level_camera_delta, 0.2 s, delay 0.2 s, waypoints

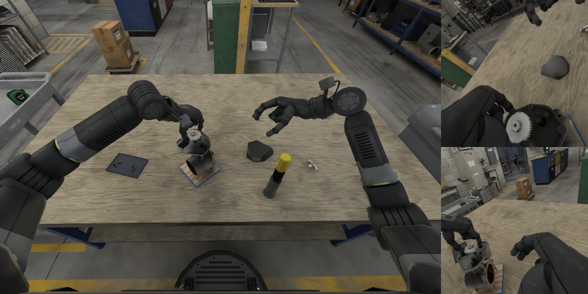R 135 389 406, -72 64 -27, -34 0 94, 66, tips 15 6 124, 24 87 125, 6 87 125, -10 40 66, -22 39 60. L -93 450 421, 2 100 0, -61 1 -80, 28, tips 15 -17 124, 15 -76 126, 6 -45 63, -10 -43 56, -22 -41 51. Base. Head 0 50. Camera 1410, 0 78 63, 100 0 0

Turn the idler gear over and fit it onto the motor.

R500500500t500500500i500500500m500499500r500500500l500500499 L499508500500500500486t501482497i502518496m500501501r500500500l500500500 B500501500 E497499
